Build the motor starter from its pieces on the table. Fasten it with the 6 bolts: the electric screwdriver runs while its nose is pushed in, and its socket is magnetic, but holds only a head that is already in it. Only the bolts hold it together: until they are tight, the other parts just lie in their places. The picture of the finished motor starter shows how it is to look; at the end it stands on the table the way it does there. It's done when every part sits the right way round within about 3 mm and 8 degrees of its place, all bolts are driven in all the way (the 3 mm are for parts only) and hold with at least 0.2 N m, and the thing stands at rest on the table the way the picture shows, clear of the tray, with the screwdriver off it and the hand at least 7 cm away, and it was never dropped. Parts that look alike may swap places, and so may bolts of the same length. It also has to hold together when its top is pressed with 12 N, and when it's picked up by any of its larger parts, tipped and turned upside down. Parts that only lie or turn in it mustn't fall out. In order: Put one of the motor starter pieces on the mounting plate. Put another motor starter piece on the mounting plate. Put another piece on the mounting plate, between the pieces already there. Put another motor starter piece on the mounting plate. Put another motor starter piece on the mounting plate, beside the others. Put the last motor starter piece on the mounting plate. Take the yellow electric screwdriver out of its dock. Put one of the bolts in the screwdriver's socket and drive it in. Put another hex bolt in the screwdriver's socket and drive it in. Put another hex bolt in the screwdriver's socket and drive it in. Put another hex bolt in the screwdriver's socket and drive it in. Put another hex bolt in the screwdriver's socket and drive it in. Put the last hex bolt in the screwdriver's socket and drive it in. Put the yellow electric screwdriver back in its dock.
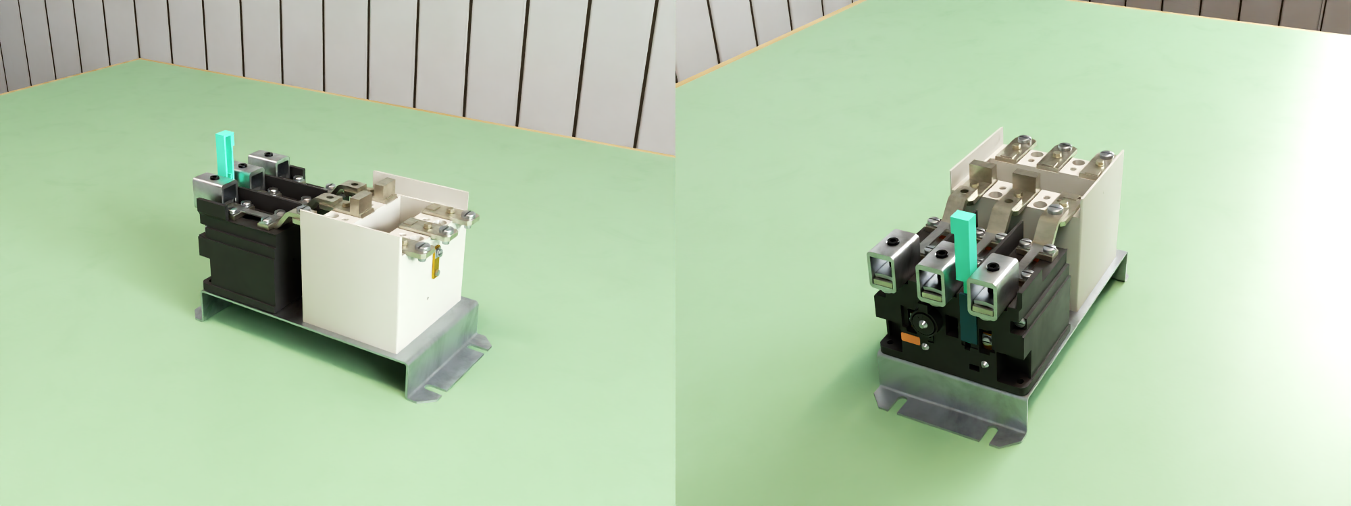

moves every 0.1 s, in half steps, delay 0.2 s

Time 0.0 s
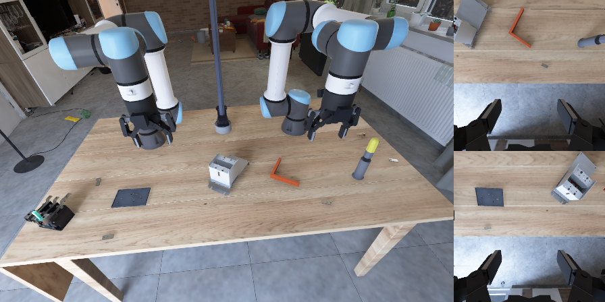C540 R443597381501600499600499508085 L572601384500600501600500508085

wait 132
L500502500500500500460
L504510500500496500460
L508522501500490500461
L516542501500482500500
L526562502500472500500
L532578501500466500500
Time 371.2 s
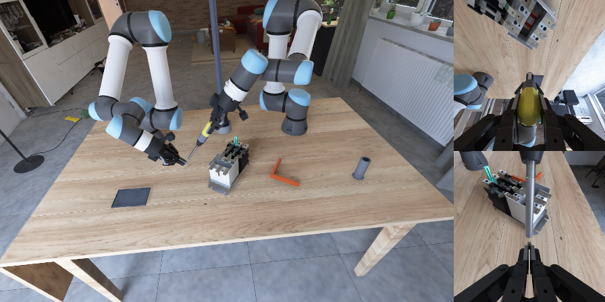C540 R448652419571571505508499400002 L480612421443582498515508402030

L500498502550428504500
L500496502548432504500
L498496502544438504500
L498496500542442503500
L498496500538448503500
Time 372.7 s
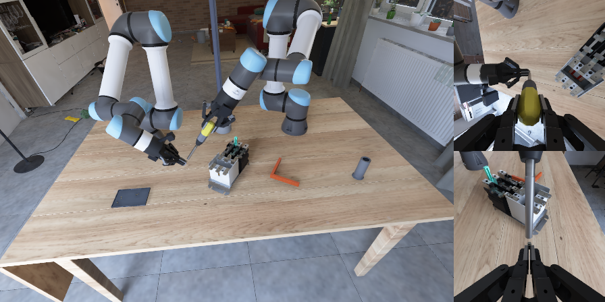C540 R448652419571571505508499400002 L479611421442582497581558506030

L500498500
hold
hold
L500498500
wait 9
L498502500
L494504500
L494506500
L494506498
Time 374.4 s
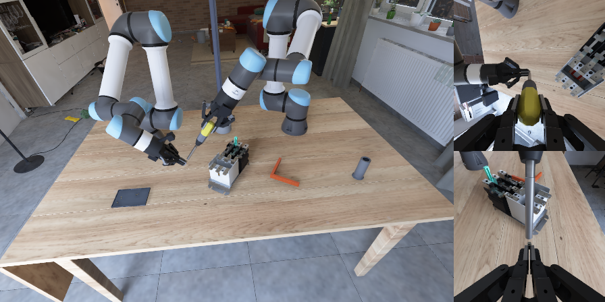C540 R448652419571571505508499400002 L479612421443582497582557507030

L496506498
L496504500
hold
L498500500
hold
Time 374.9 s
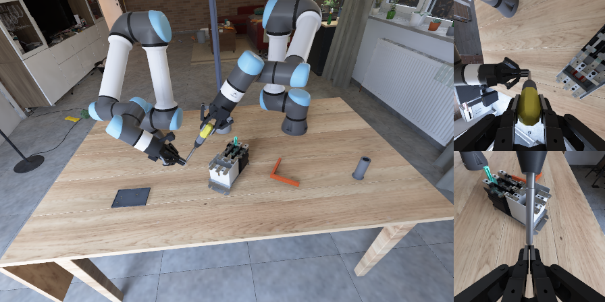C540 R448652419571571505508499400002 L478613421443582497582558507030

L500500500
L500500502
hold
L498498500
hold
hold
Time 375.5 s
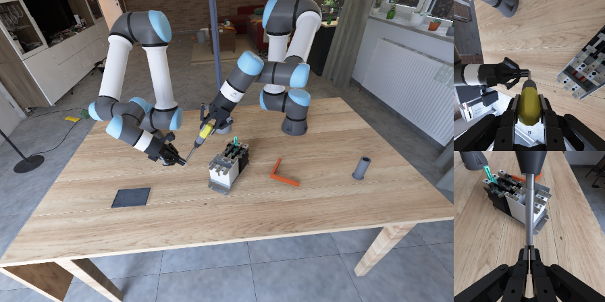C540 R448652419571571505508499400002 L477614421443582497582558507030

L500500500
hold
hold
L500500500
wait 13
L500500500494510500500
L500502498484522499500
L500502498480530500500
L500502500478530500500
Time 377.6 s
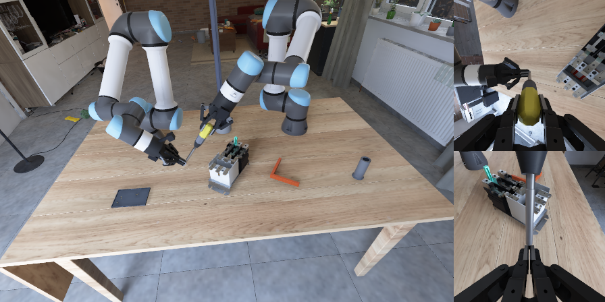C540 R448652419571571505508499400002 L477614421443582497582558503030

L500500502484522499500
hold
hold
L500500500500500502500
hold
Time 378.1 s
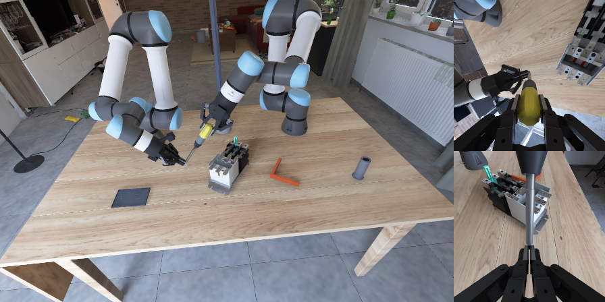C540 R448652419571571505508499400002 L478614421443582497580555478030

hold
L498500500
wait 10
L500500500494506500500
L500500500486520499500
L500502500480528500500
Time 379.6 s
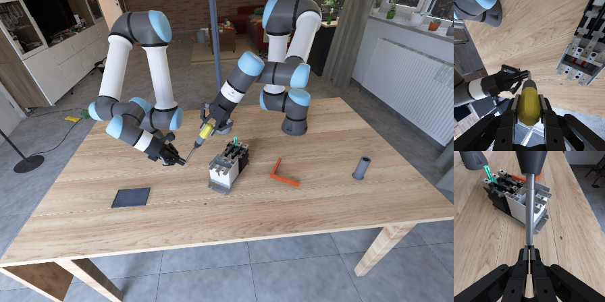C540 R448652419571571505508499400002 L478614421442582497580556478030

L500500500478532500500
L500500500482524501500
L498500498492512501500
hold
hold
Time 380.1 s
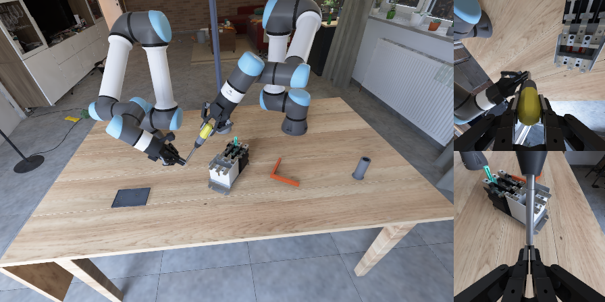C540 R448652419571571505508499400002 L478614421442582497573549452030

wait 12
L500498500498500502500
L500500500492512501500
L500500500482524501500
L500500500478530500500
L500500500480530500500
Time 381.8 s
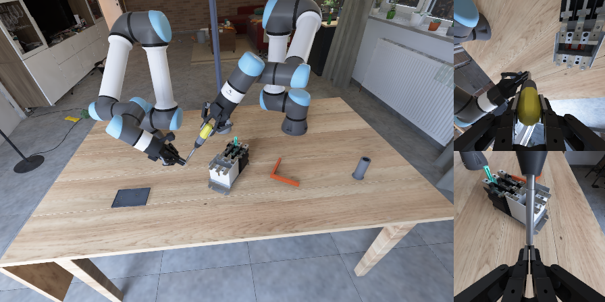C540 R448652419571571505508499400002 L478614421442582497570548447030

L500500500488518501500
hold
L500496502498502500500
hold
L500498500
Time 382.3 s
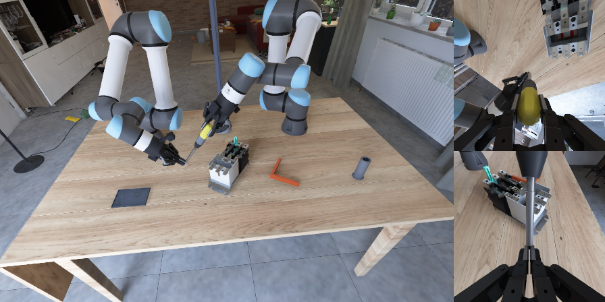C540 R448652419571571505508499400002 L478614421442581497558539429030

L500498500502500502500
hold
hold
hold
hold
